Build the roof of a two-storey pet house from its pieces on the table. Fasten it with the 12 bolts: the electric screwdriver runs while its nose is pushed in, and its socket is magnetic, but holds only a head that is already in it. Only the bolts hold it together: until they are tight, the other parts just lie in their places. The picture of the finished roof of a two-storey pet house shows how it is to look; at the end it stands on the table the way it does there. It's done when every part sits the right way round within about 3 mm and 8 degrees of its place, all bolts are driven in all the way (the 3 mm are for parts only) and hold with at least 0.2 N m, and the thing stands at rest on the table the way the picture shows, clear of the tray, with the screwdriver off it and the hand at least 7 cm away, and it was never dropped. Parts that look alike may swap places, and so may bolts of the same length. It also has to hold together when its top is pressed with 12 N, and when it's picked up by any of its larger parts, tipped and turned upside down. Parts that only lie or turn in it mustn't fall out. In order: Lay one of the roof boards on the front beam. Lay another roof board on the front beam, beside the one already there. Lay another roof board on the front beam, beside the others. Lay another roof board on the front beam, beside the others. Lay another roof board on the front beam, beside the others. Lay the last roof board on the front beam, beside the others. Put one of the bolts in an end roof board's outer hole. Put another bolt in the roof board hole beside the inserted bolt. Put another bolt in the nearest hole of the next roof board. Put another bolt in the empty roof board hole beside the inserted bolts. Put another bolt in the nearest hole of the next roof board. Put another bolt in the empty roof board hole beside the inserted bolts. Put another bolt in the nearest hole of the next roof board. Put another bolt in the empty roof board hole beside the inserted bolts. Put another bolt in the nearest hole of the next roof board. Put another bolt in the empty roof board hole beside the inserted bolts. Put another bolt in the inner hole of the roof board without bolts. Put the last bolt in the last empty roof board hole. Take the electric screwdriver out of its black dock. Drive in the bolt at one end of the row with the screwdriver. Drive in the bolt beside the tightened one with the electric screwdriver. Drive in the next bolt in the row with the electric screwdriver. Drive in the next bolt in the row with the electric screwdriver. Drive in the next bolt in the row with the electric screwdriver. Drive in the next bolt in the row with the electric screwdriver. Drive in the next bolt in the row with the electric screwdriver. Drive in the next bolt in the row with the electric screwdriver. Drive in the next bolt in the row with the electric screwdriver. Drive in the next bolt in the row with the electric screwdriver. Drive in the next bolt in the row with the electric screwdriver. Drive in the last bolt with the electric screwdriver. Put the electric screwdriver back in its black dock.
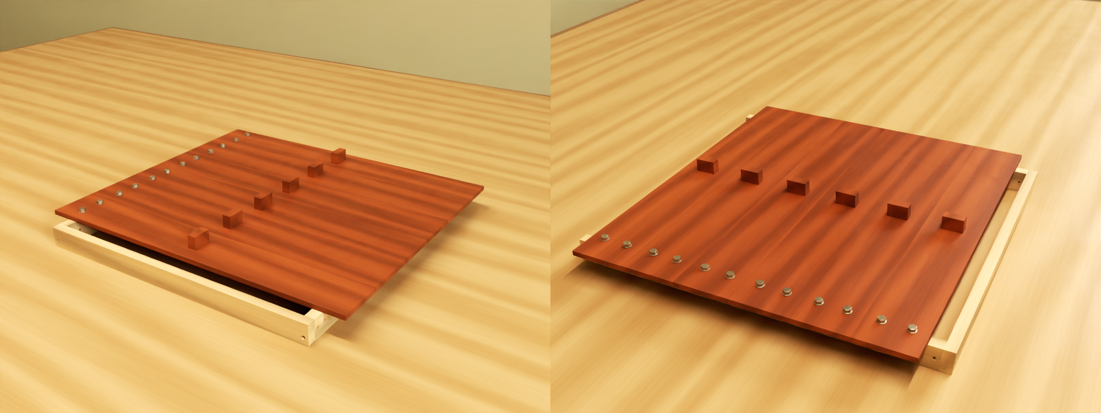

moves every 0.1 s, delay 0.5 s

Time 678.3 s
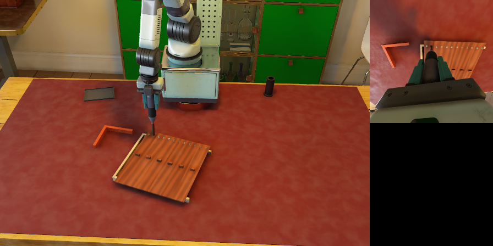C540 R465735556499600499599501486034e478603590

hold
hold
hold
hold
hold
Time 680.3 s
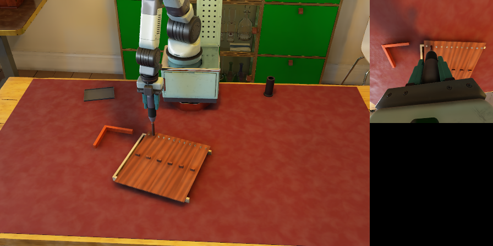C540 R465735556499600499599501486034e478603590

hold
hold
hold
hold
hold
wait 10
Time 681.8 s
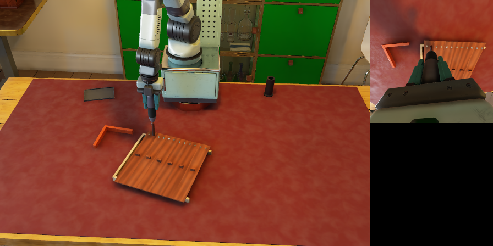C540 R465735556499600499599501486034e478603590

hold
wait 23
R500501500
R500502500
R500503501
R500504501
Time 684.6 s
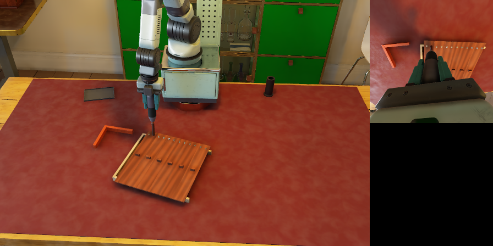C540 R465735556499600499599501486034e478603590

R500504500
R499504500
hold
hold
R500503500
hold
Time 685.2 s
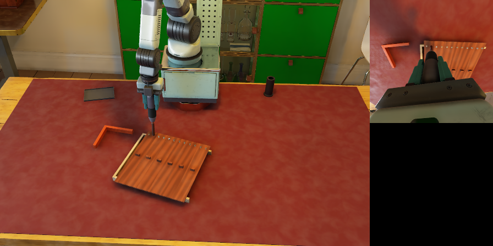C540 R465735556499600499599501486034e478603589

hold
hold
R500503501
hold
R500503500
